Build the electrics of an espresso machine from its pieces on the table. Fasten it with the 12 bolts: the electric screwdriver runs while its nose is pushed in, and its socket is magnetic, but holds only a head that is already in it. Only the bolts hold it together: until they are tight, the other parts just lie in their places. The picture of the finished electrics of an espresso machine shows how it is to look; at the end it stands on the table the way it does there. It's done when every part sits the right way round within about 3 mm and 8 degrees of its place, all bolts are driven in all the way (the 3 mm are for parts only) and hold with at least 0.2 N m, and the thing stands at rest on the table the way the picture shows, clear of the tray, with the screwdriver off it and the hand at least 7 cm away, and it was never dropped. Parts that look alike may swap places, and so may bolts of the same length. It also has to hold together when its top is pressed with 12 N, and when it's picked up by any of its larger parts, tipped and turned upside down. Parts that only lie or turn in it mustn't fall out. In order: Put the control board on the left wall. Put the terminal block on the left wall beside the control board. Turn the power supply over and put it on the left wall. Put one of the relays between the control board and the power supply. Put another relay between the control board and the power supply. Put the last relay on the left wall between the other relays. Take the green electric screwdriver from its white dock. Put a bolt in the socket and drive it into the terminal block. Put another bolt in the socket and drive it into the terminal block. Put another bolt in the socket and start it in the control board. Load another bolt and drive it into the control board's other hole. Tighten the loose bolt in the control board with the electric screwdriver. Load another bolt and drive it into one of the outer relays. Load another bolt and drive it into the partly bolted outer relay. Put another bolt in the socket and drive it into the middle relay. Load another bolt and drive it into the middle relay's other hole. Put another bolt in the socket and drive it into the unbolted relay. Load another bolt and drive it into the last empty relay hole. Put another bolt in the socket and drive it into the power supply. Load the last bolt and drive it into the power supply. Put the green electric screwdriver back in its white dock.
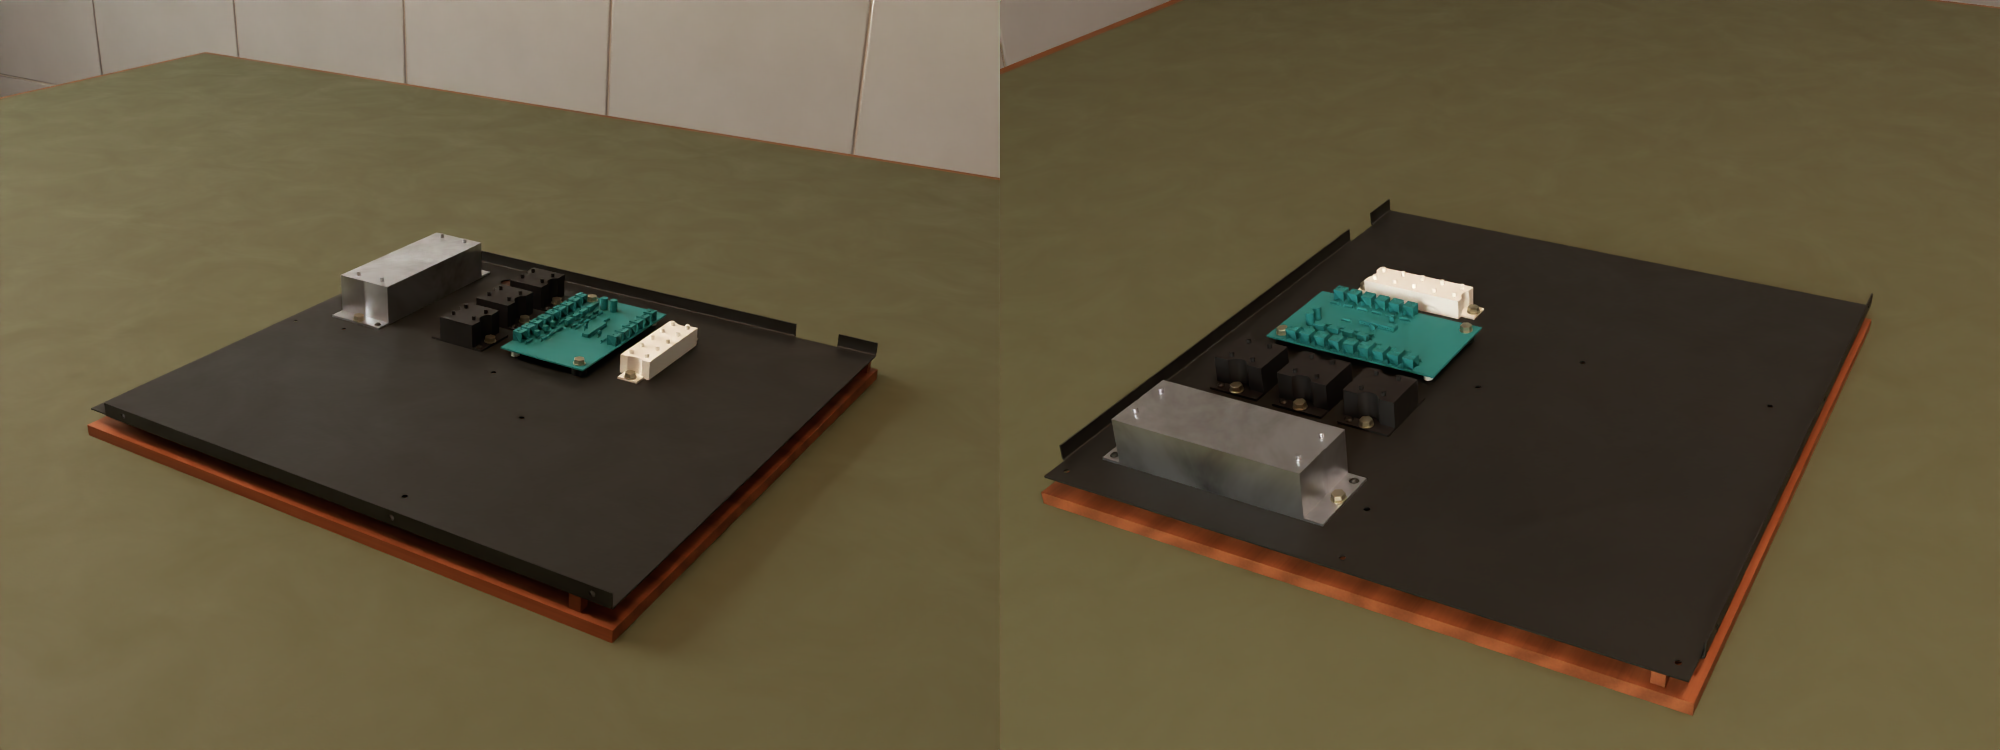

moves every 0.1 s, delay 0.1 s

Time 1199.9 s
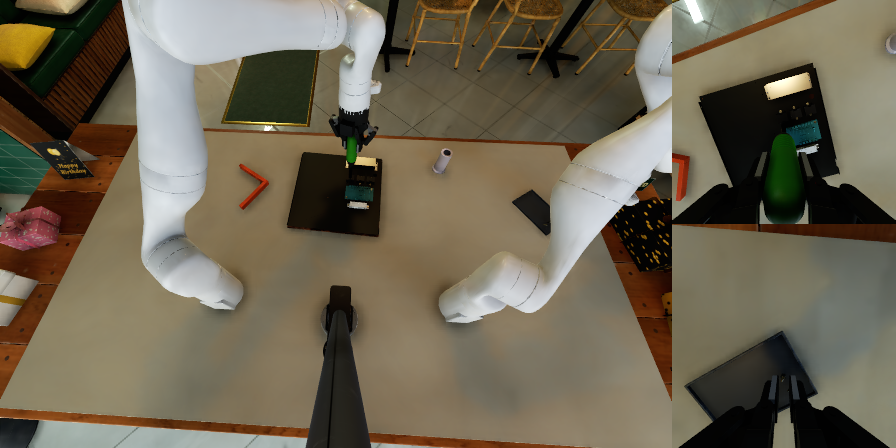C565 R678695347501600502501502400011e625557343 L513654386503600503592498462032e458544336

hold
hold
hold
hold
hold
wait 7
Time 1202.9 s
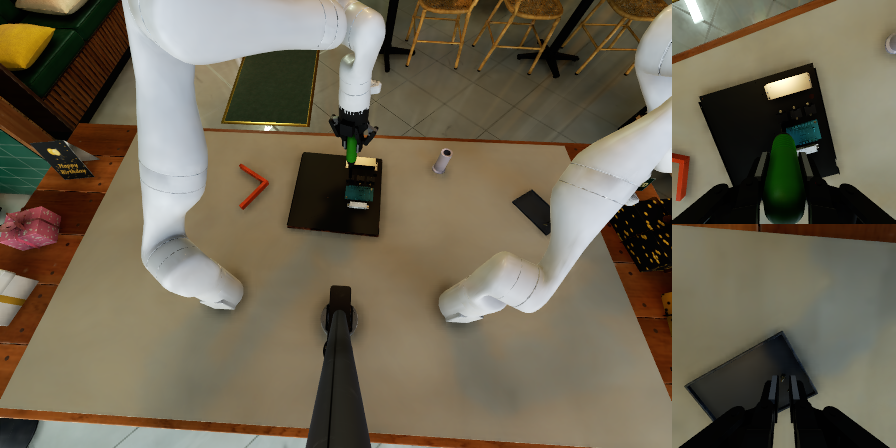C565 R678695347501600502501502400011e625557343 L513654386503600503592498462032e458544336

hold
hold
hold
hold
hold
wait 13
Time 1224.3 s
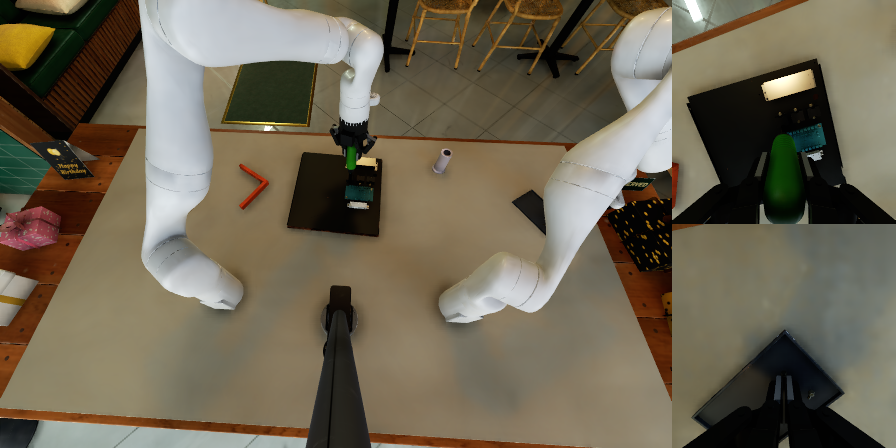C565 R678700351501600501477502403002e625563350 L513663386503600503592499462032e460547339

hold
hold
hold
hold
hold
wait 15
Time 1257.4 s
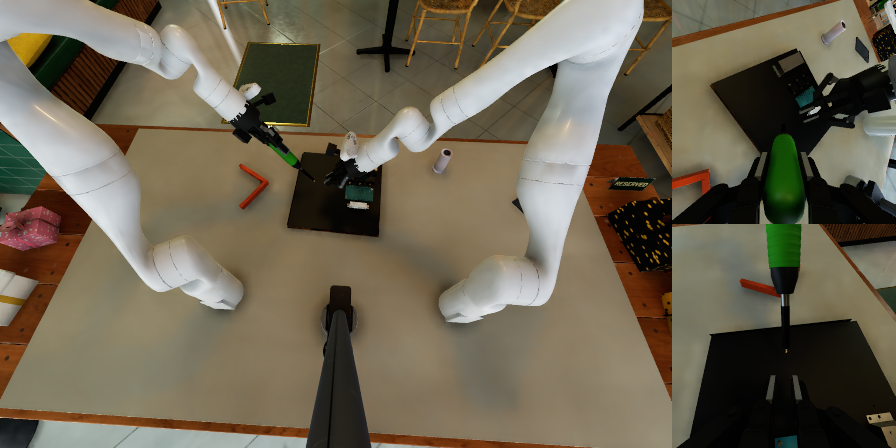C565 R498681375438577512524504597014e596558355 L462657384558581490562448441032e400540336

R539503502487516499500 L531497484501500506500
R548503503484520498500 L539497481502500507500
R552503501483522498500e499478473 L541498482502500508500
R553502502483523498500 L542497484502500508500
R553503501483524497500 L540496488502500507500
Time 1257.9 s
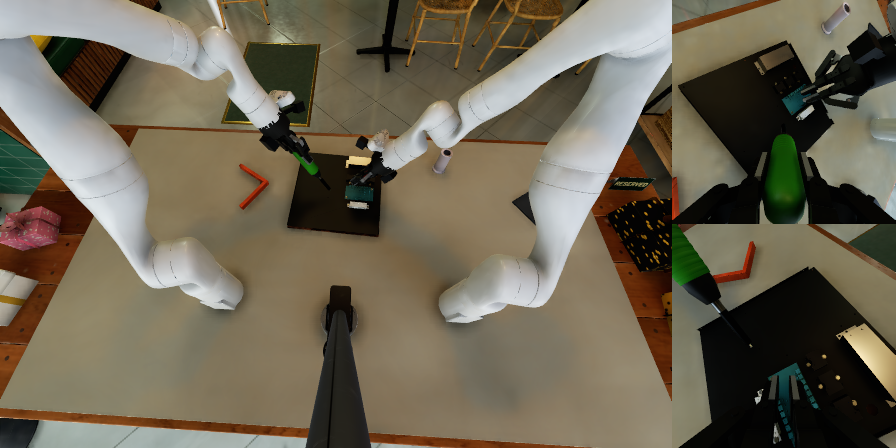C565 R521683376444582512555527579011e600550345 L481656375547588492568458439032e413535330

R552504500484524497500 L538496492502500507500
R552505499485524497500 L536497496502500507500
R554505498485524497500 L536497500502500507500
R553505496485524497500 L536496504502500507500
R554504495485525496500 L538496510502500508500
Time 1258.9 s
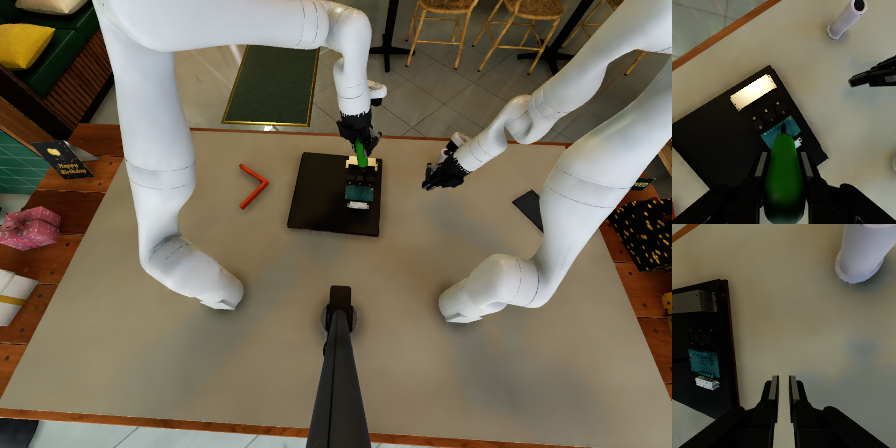C565 R579686371462592510590539481011e599541331 L521653382518598499577485437032e449542339

R552504492488526495500 L525498529502500506500
R552504492489527495500 L522499528501500505500
R553504490490527495500 L519499528501500505500
R553504488491527496500e502505508 L516500528502500504500
R552504487492527495500 L514501522502500503500
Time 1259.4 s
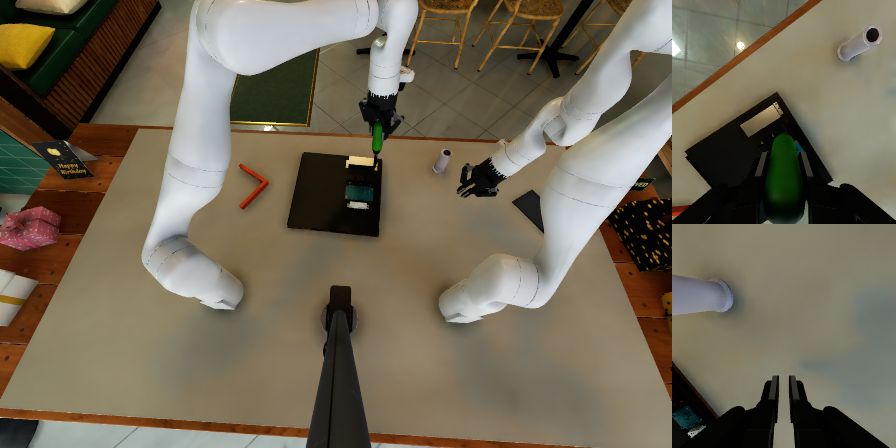C565 R607688366473596508569525432011e601542333 L534652398507600501578495437032e467557349

R551504487492527495500 L511503516501500502500
R551504486492528495500 L507503510
R551503486493528495500 L503504505501500501500
R550502485494528495500
R551502483494528495500
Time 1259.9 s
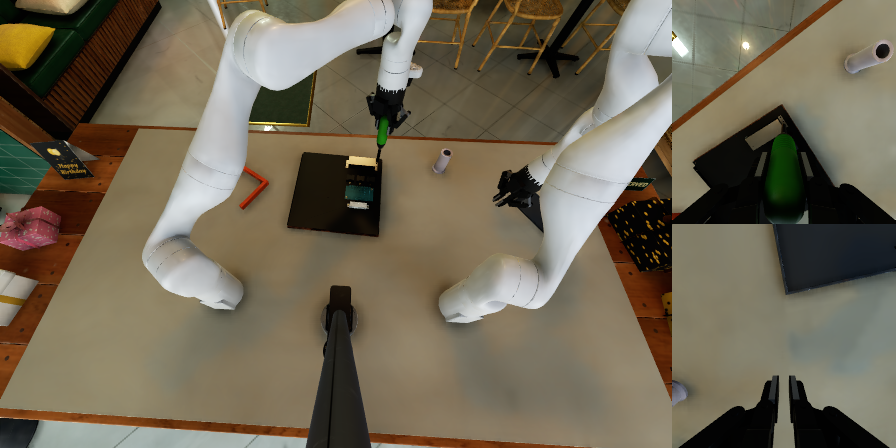C565 R634689359485599505526509404011e605546337 L538654404503600502578499437032e475566353

R550502483495528495500
R549503483496527495500
R550504482497527494500
R548505482497527494500
R541507484498523495500
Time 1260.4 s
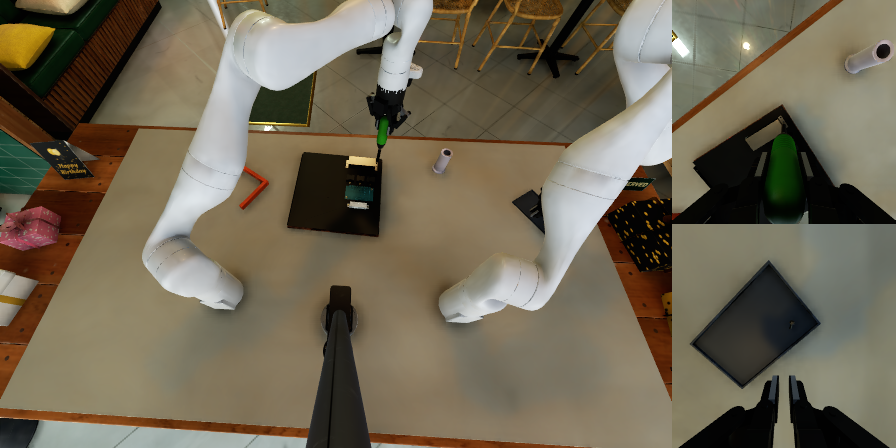C565 R662691349496600503474502403011e612552343 L538654404503600503578499437032e476566353

R532508488499517496500
R519508492499511498500
R509507497499505499500
hold
hold
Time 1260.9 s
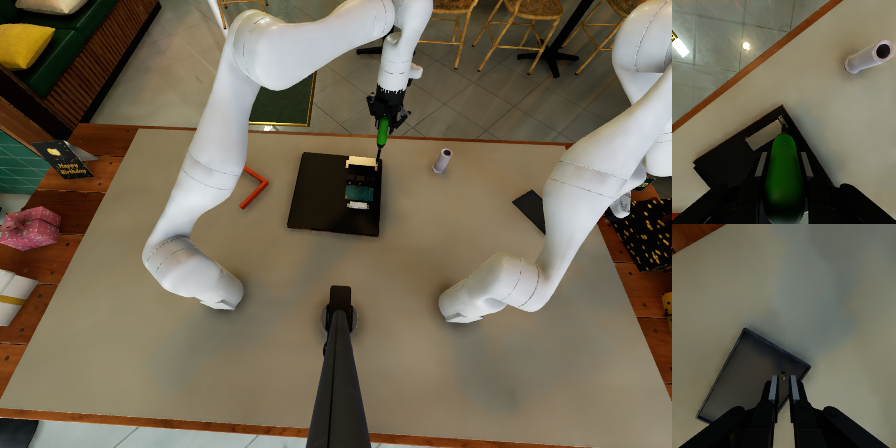C565 R674695344501600501452501412011e620558347 L538654404503600503578499437032e476566353

hold
R499500500
hold
R500500500
hold
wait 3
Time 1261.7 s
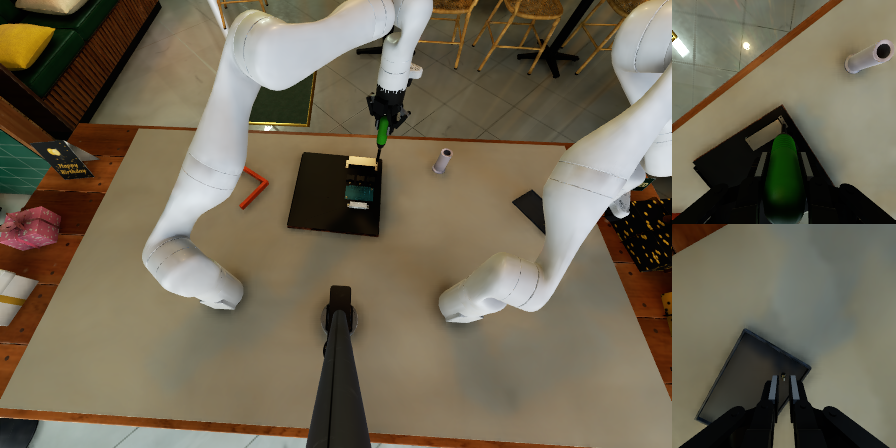C565 R674695344501600501452501412011e620558348 L538654404503600503578499437032e476566353

hold
hold
hold
hold
hold
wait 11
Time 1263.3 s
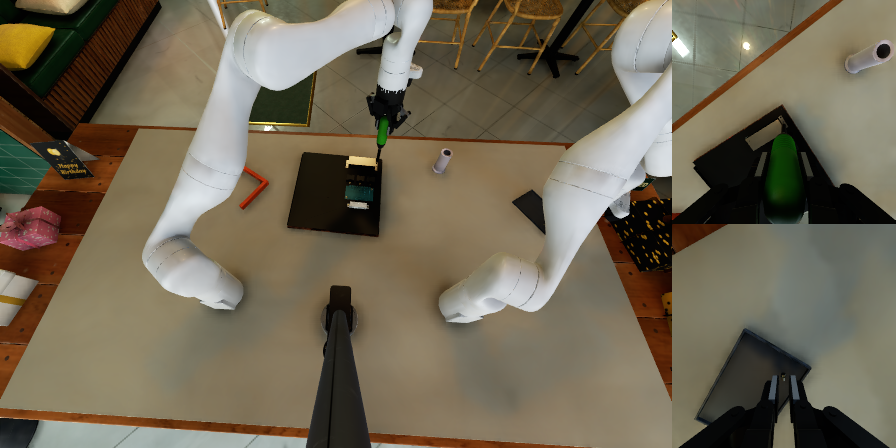C565 R674695344501600501452501412011e620558348 L538654404503600503578499437032e476566353

hold
hold
hold
hold
hold
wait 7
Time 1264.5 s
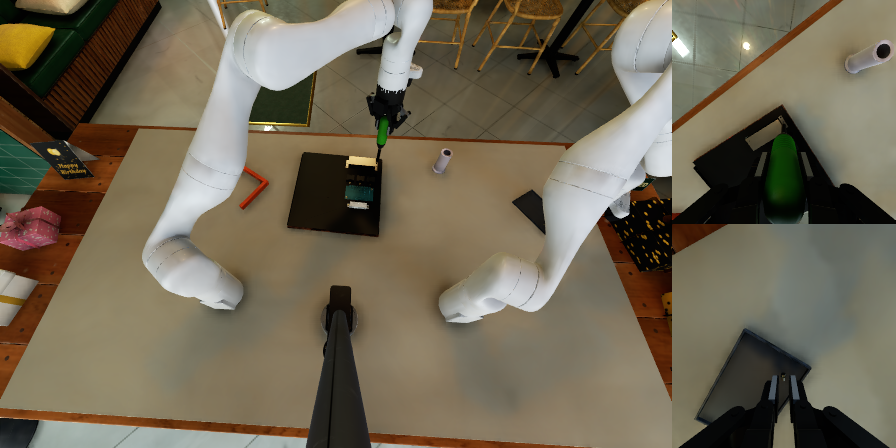C565 R674695344501600501452501412011e620558348 L538654404503600503578499437032e476566353

hold
hold
hold
hold
hold
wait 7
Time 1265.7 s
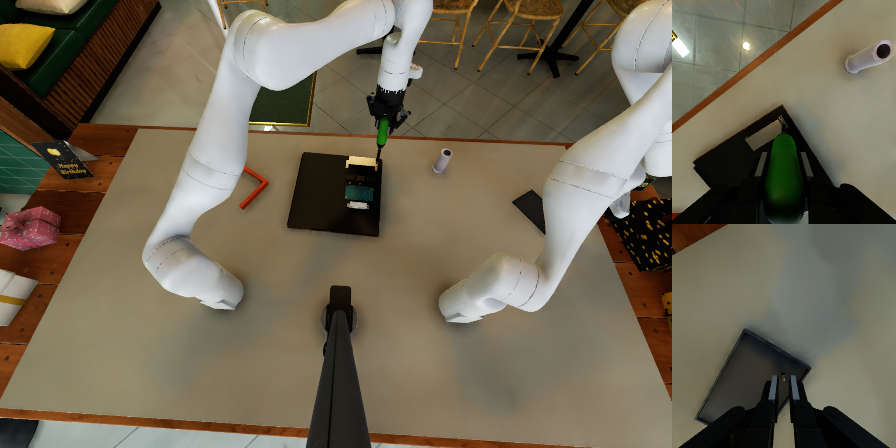C565 R674695344501600501452501412011e620558348 L538654404503600503578499437032e476566353

hold
hold
hold
hold
hold
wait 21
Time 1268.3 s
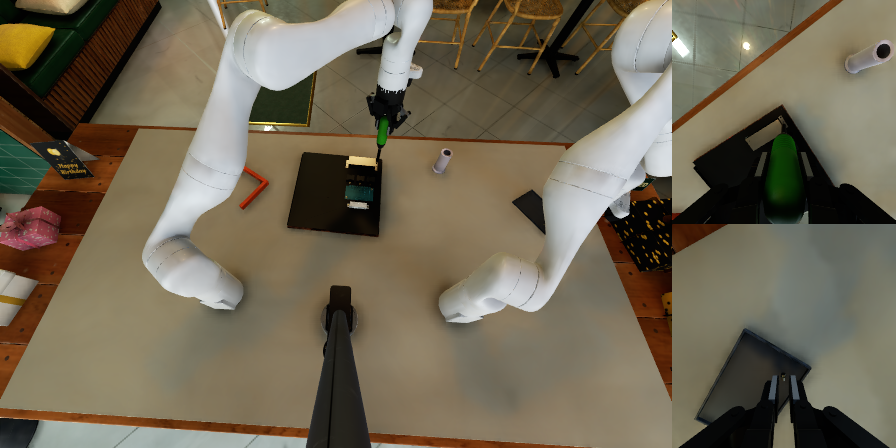C565 R674695344501600501452501412011e620558348 L538654404503600503578499437032e476566353

hold
hold
hold
hold
hold
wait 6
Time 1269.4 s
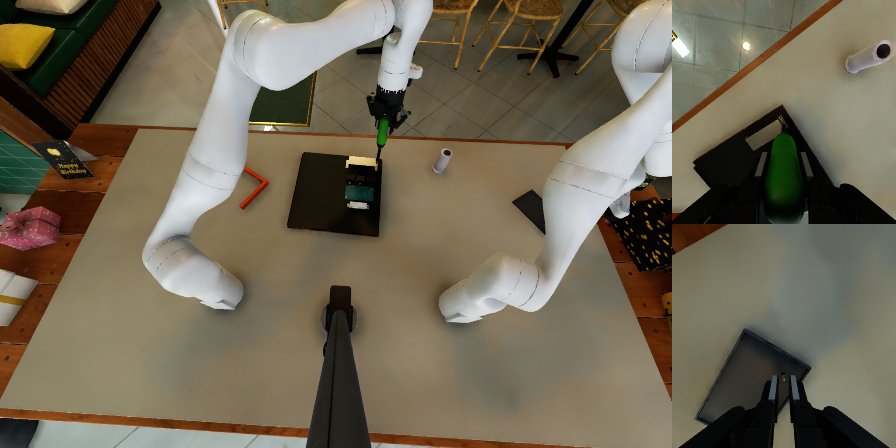C565 R674695344501600501452501412011e620558348 L538654404503600503578499437032e476566353

hold
hold
hold
hold
hold
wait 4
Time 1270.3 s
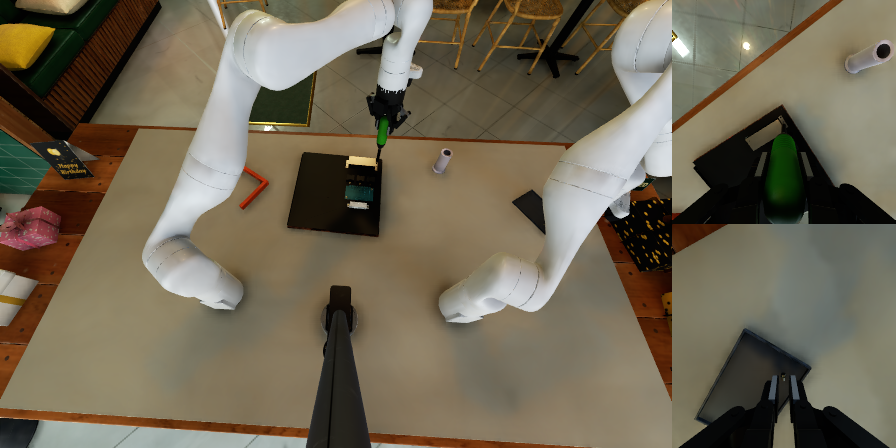C565 R674695344501600501452501412011e620558348 L538654404503600503578499437032e476566353

hold
hold
hold
hold
hold
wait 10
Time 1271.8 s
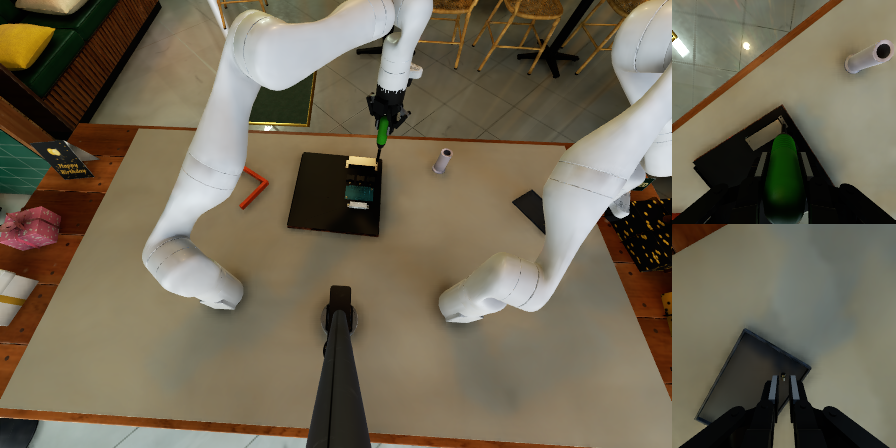C565 R674695344501600501452501412011e620558348 L538654404503600503578499437032e476566353

hold
hold
hold
hold
hold
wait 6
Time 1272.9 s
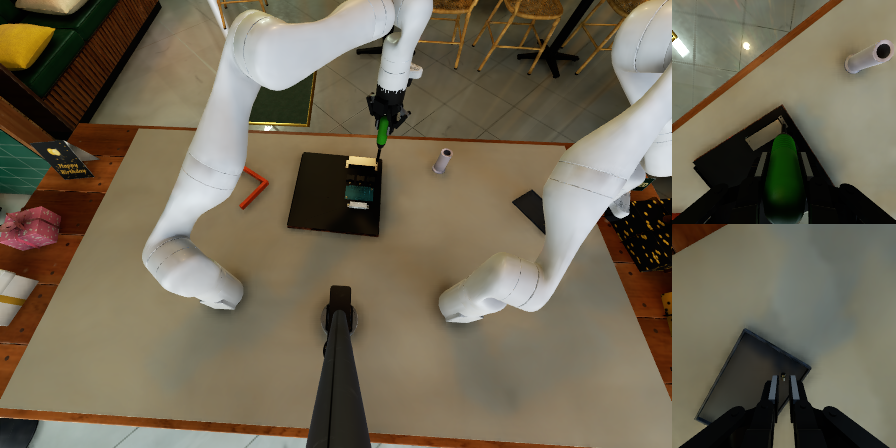C565 R674695344501600501452501412011e620558348 L538654404503600503578499437032e476566353

hold
hold
hold
hold
hold
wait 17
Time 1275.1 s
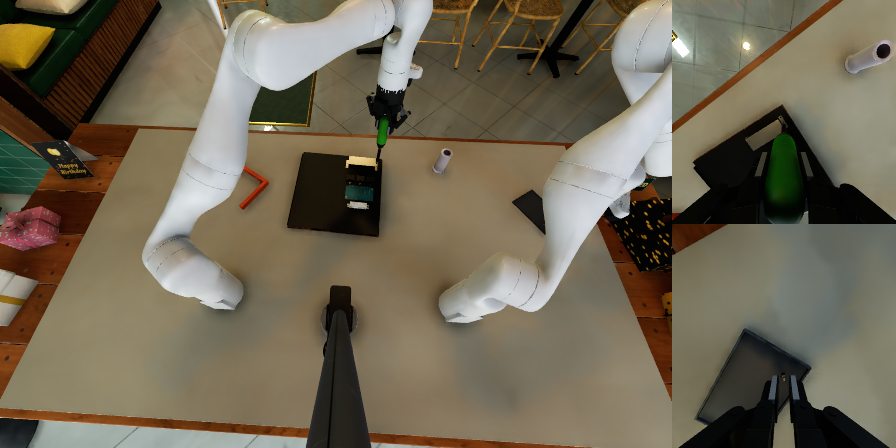C565 R674695344501600501452501412011e620558348 L538654404503600503578499437032e476566353

hold
hold
hold
hold
hold
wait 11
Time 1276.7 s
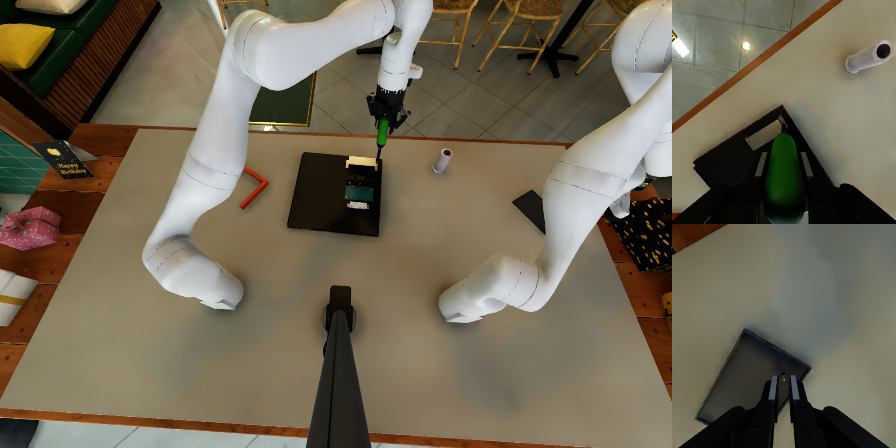C565 R674695344501600501452501412011e620558348 L538654404503600503578499437032e476566353

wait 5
R500501500 L500500501
R500503500500499500500 L501501501
R500506500500498500500 L501503500
R501508500500497500500e504505504 L500505499
R501509500500497500500 L500508500
R501509500500497499500 L500509501
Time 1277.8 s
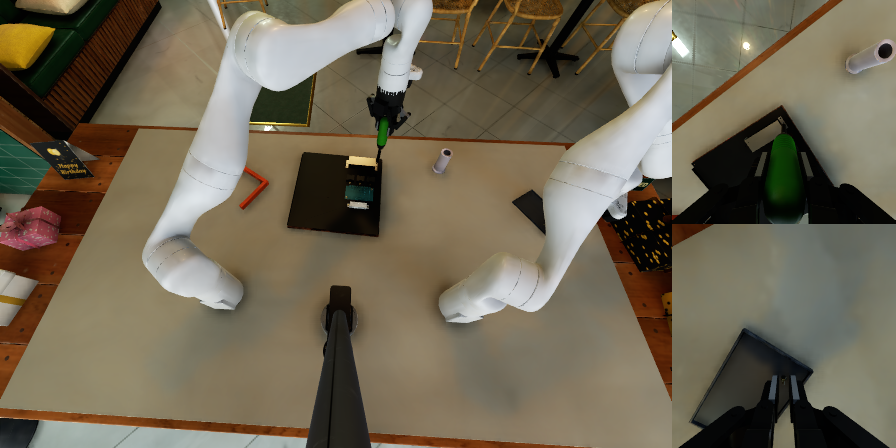C565 R674697344501600501455501411011e621560348 L538656404503600503578499437032e476567354

R501507500 L499509500
R500504501 L499508500
R500502500 L499506500
R499501500500500500497 L500503500
L500502500
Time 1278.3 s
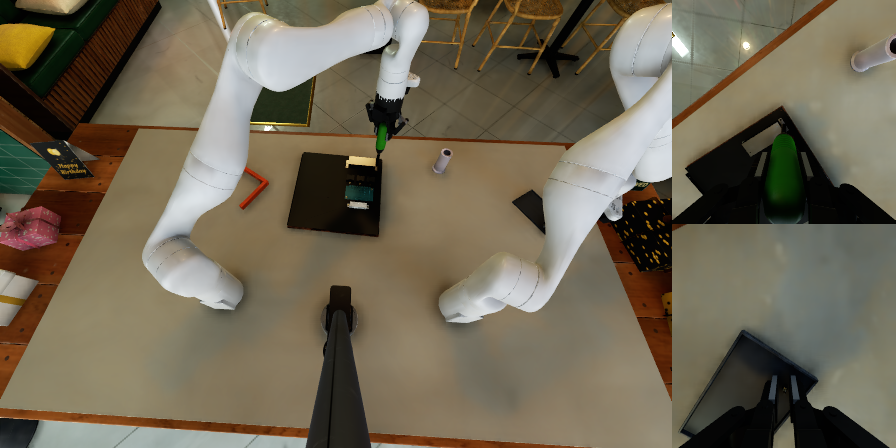C565 R674700345502600501457501410011e622561349 L538661404504600503578499437032e476567354

R500501500500500500496 L500501500
R500501500
hold
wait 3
R501500501
R503499503
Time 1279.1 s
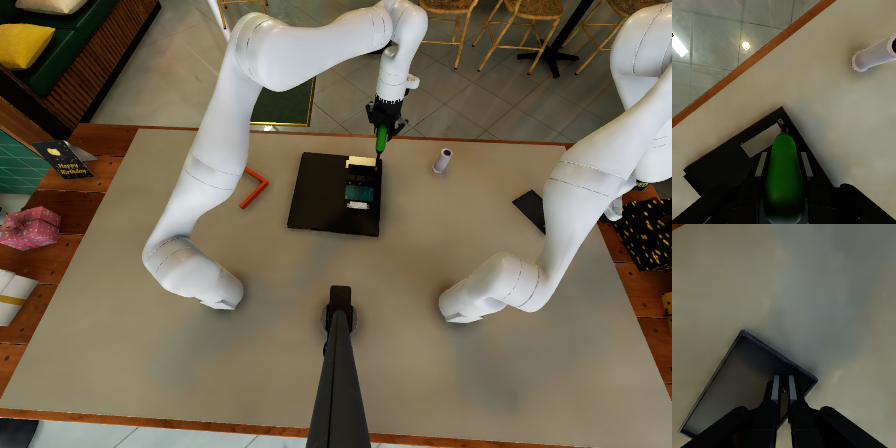C565 R674700345502600501457501410007e622561349 L538662404504600502578499437032e476568354

R505499505
R504500505
R502500504
R501500502500500500504
hold
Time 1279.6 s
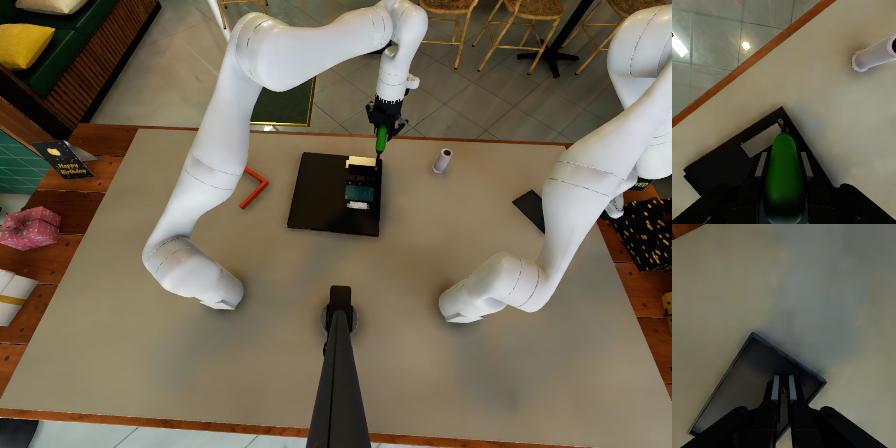C565 R676700347502600501457501410007e623562350 L538662404504600502578499437032e476568354

R499500500
R497500501
R494499503
R491499504
R492499503
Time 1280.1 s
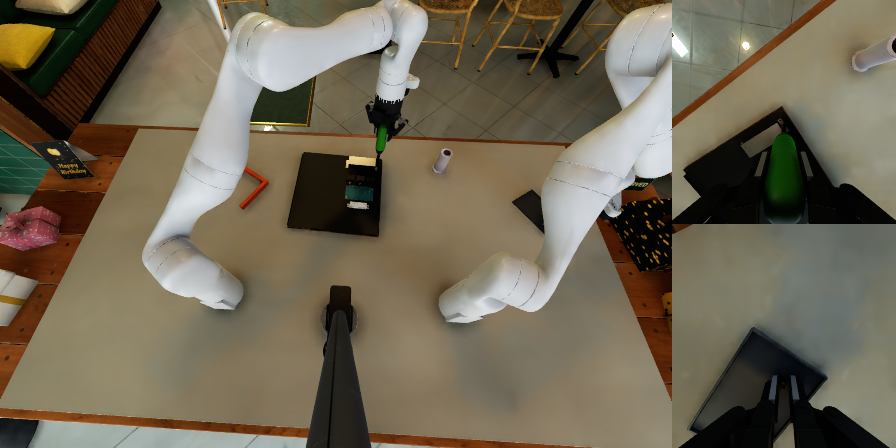C565 R674700347502600501457501410011e622562350 L538662404504600502578499437032e476568354

R495499503
R497499502
hold
hold
hold
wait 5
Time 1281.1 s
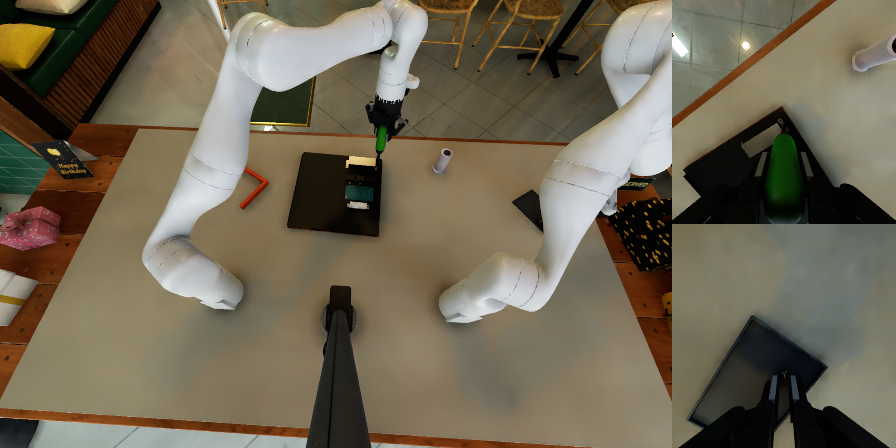C565 R672700348502600501457501410011e619561351 L538662404504600502578499437032e476568354

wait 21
L500500500
R500501501500502500500 L500501500
R500502501500503500500 L500503500
R500502501500503500500 L500505500
R500501500500503500500 L500507500
hold
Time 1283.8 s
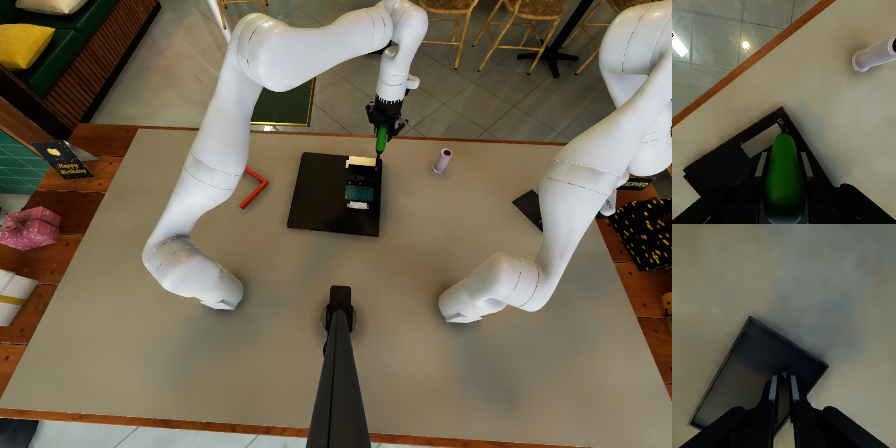C565 R672700349502600501454502411011e619562351 L538662404503600502578499437032e476568354

L500506500
hold
R500501500500500500495
R500501500500500500495
R500501500500500500495
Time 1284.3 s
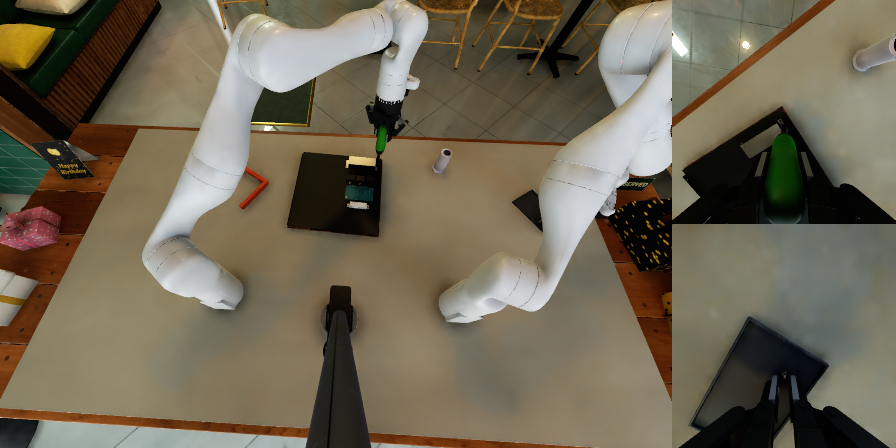C565 R672700349502600501453502412009e619562352 L538662404503600502578499437032e476568355

hold
hold
L500505500
hold
hold
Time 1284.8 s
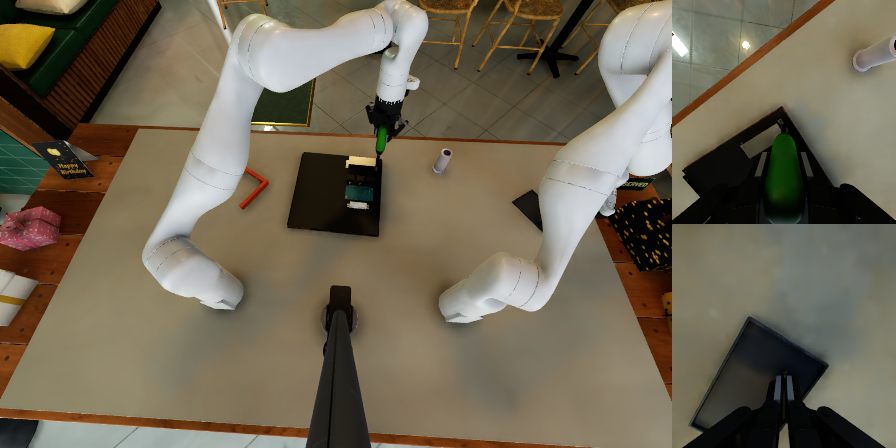C565 R672700349502600501453502412003e619562352 L538662404503600502578499437032e476568355

hold
hold
hold
hold
hold
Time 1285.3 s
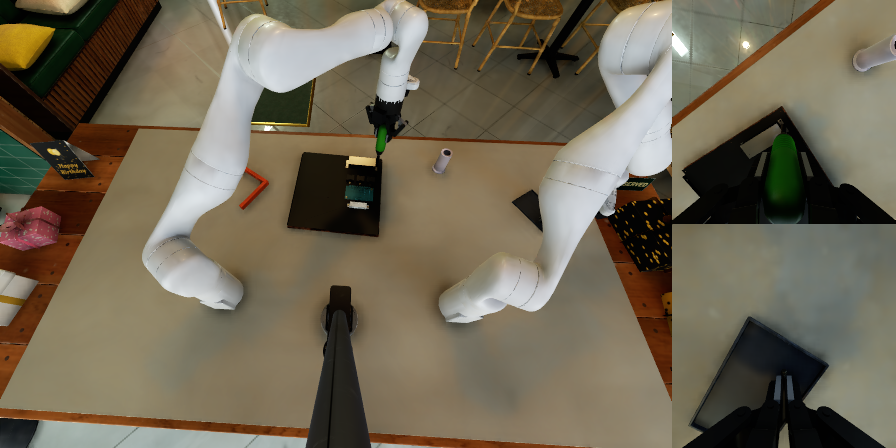C565 R672700349502600501453502412003e619562352 L538662404503600502578499437032e476568355

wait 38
L500505500
hold
L500506500
hold
hold
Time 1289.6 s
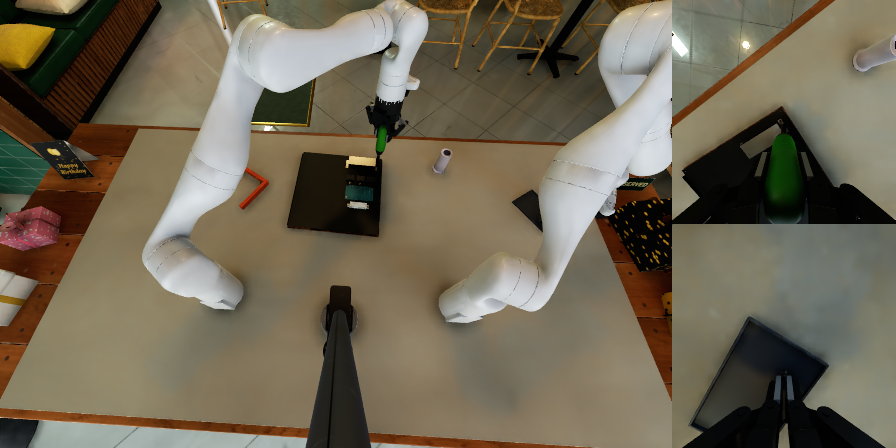C565 R672700349502600501453502412003e619562352 L538663404503600502578499437032e476568355

L499506500
hold
hold
L500506500
hold
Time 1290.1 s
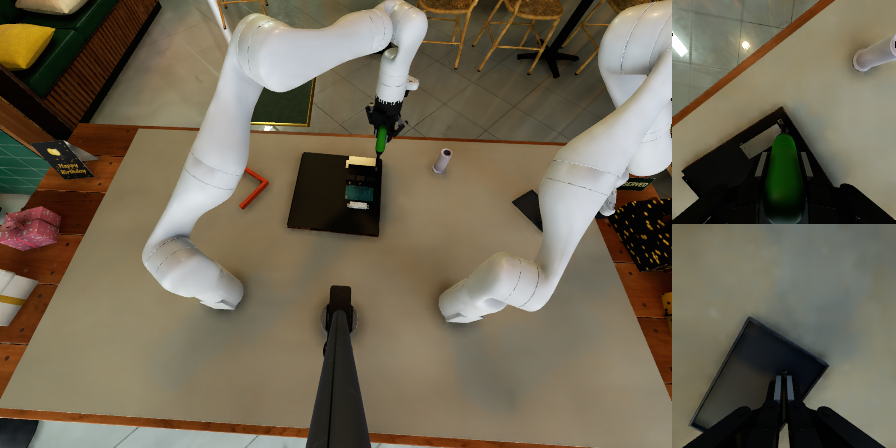C565 R672700349502600501453502412003e619562352 L538663404504600502578499437032e476568355

L500506500
L500506500
hold
hold
L499506500
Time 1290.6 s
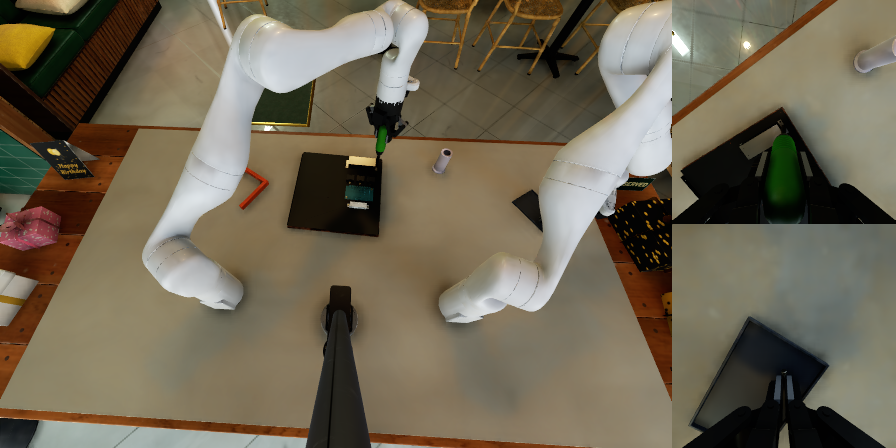C565 R672700349502600501453502412003e619562352 L538663404504600503579499438031e477568354

hold
hold
hold
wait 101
R500501500500500501503 L499505500
L499503500
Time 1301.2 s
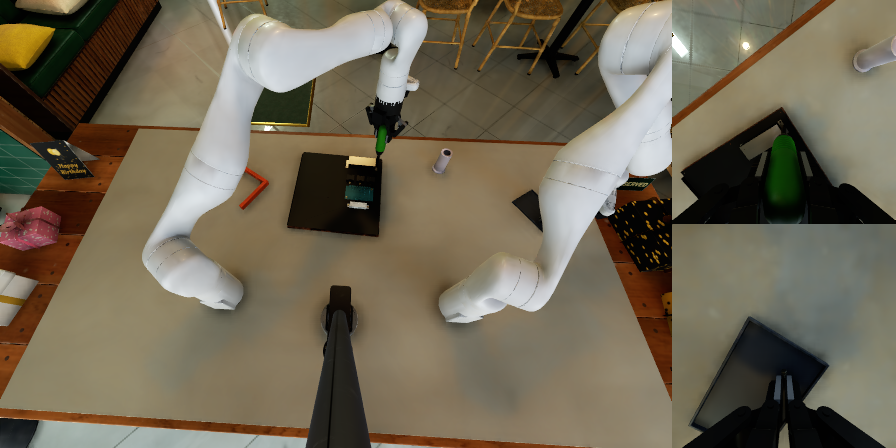C565 R672700349502600501453502412003e619562352 L538663404504600503578499437031e476568355

L499500500
L499495500
L499490500
L500483500
R500500500 L500477500
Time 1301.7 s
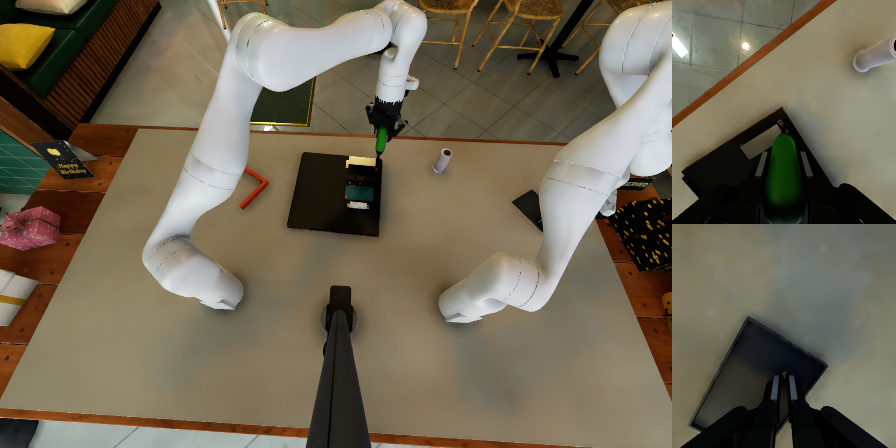C565 R672700349501600501453501412008e620562351 L538662404504600503578499437031e476568354

R500499500 L501484499
R500498501 L500493499
hold
hold
hold
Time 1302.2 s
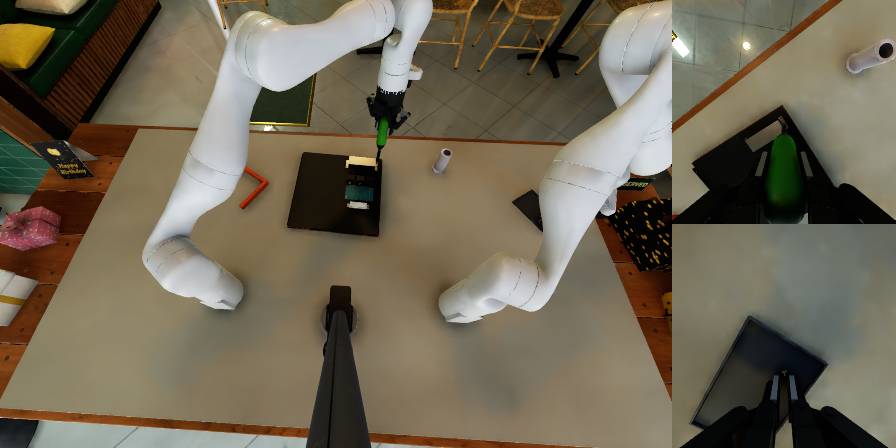C565 R672700349501600501453501412008e619562351 L538655404503600503578499437031e476567353

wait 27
R501501499
R501502499
hold
R500501500
R500501500500500500495
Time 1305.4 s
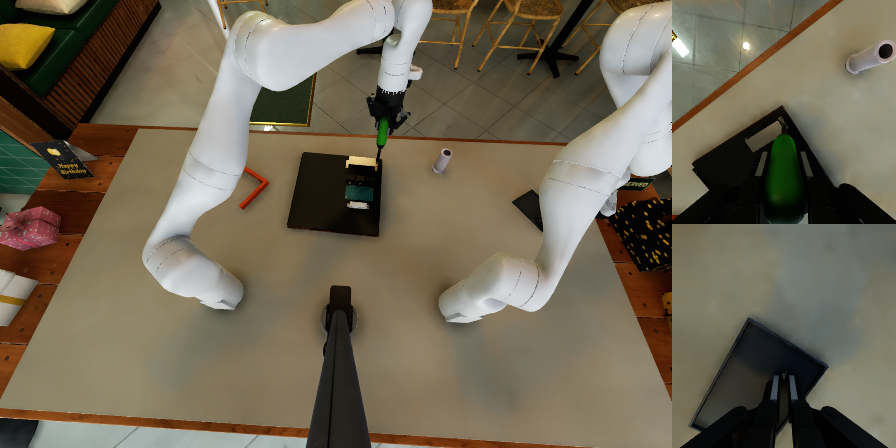C565 R673700349501600501453501412008e620562351 L538655404503600503578499437031e476567354

hold
hold
hold
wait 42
R499500500 L498497502
R499496500 L495494504500499499500
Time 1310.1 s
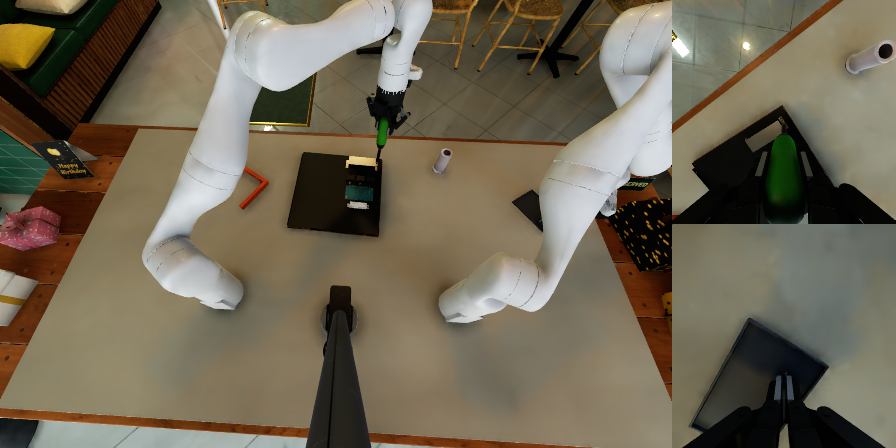C565 R673700349501600501453501412002e620562351 L538655404503600503578499437031e476567354

R496491501500499500500 L487490508499497497500
R492485504501496500500 L477485513499496496500
R482484507501490502500 L468481517498495494500
R470484509501484503500 L462481519497494493500
R459488512501478504500 L457485519497492492500
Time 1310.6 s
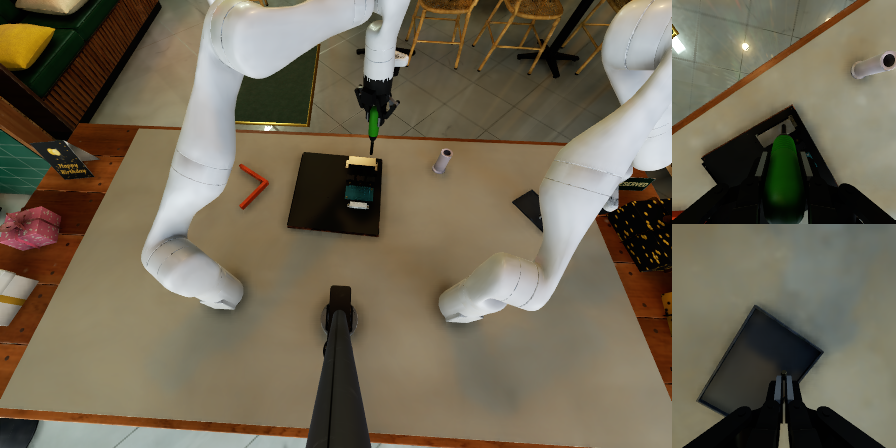C565 R668695350500600502459502409002e616557348 L529650409509600501581494441031e466561355

R454491514502475505500 L455489515497491492500
R451493514503473506500e484486488 L454491510497491491500
R450494514504473506500 L453494504496491491500
R450494514505473505500 L452496498495491490500
R450494516506473505500 L453497493494491490500
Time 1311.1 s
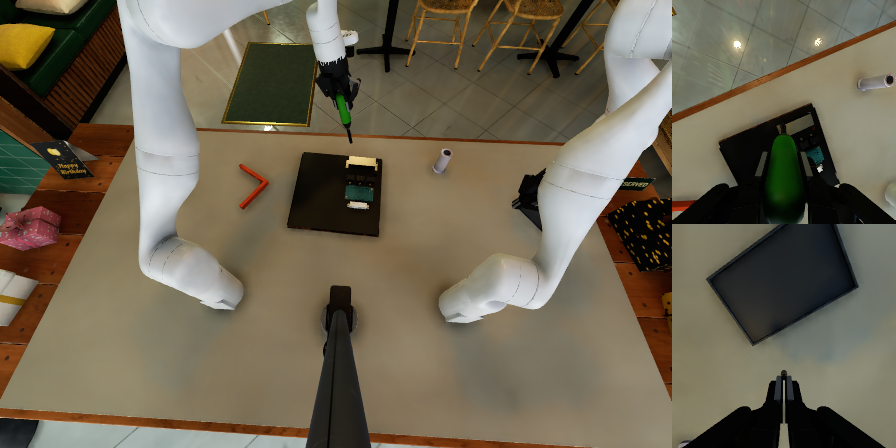C565 R643690357489599504505505400002e606549341 L504645416525597498587477456031e442551355

R450495515506473505500 L454498487494491490500
R449497513506473505500 L456501480494491491500
R449498512507473505500 L458503474494491491500
R448499511508473505500 L461504470493492492500
R448499510509473504500 L465507467493492492500
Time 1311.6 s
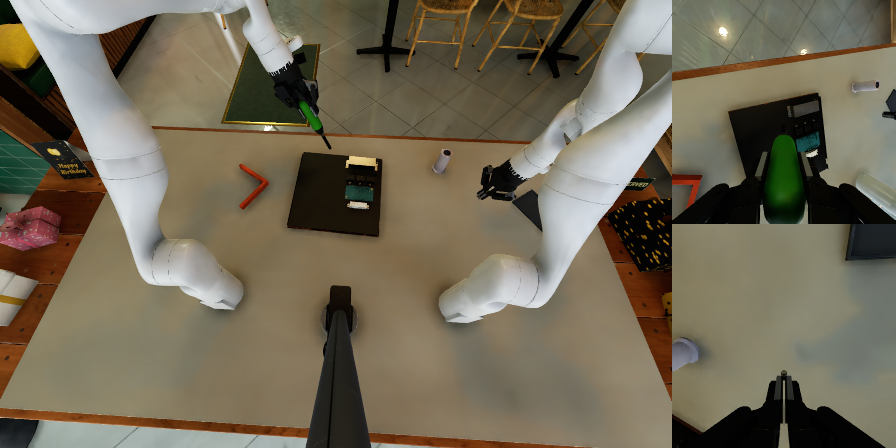C565 R616688365478597507553518417002e601543335 L480645408542590494587458475031e420543346

R448499510509474504500 L470511465494493493500
R449499509510474504500 L474516465495494494500
R450500508510474505500e498500500 L479519466495495494500
R449501508511474505500 L486520472495497495500
R448501508511474504500 L494519481497498497500
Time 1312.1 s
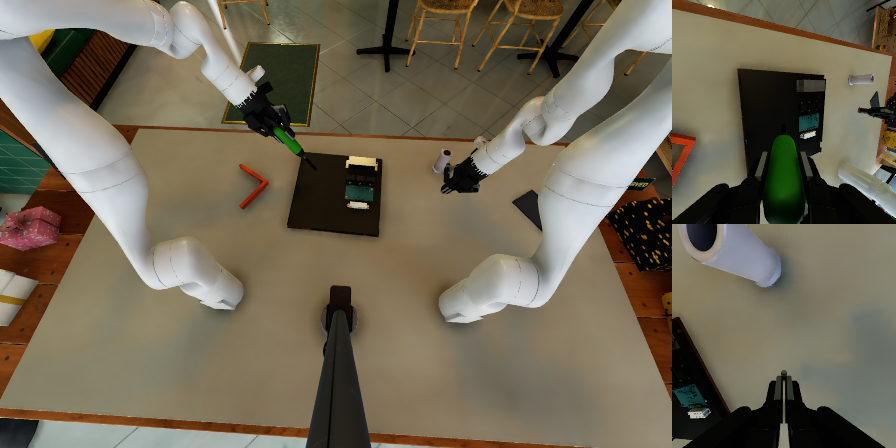C565 R588688370467594509584534457002e598542333 L464653390555583492583445491031e408538336

R448499508512475504500 L500515489498499499500
R448498509513475504500 L502509495
R448499509513475504500 L502504499
R449499508513476504500
R449500507514476503500
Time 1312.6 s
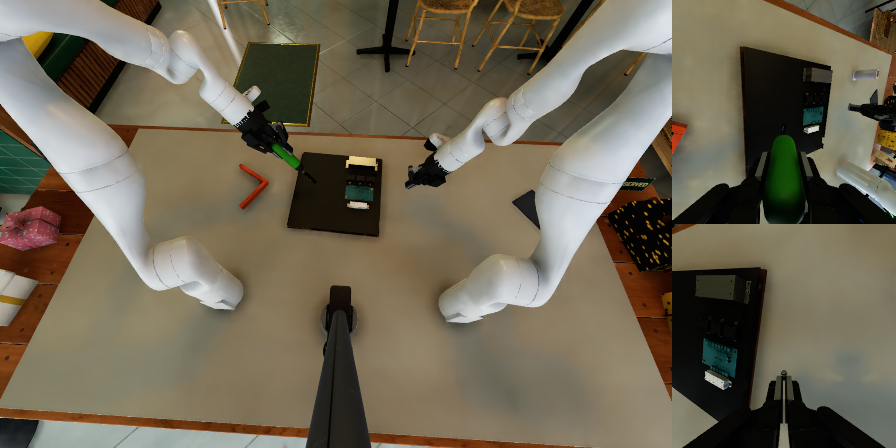C565 R559688374456589510590543510002e598544336 L463660384557582490582442494031e405539337

R448500505515476503500
R448501503515477503500
R450502503515478503500
R451504504515478503500
R451505504516478503500
